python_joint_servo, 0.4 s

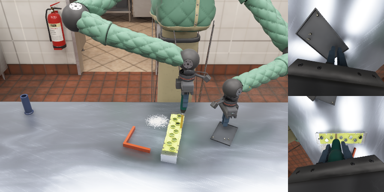R joints 80 35 -103 111 -106 75 -10, 666 -54 201, 1 0 -100, 100 -1 1, 34. L joints 32 41 -62 109 46 -89 154, 610 167 32, 0 0 -100, -99 -11 0, 9. Torso joints 848. Base. Camera 1618 -223 877, -83 -1 -56, -1 100 0
right.servo_j([1.389, 0.609, -1.792, 1.937, -1.851, 1.316, -0.183])
right.gripper.move(0.034)
left.servo_j([0.557, 0.716, -1.085, 1.905, 0.807, -1.549, 2.691])
left.gripper.move(0.009)
torso.move(0.848)
base.move(0.000, 0.000, 0.000)

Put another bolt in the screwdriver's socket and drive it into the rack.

right.servo_j([1.389, 0.605, -1.791, 1.934, -1.849, 1.318, -0.183])
right.gripper.move(0.000)
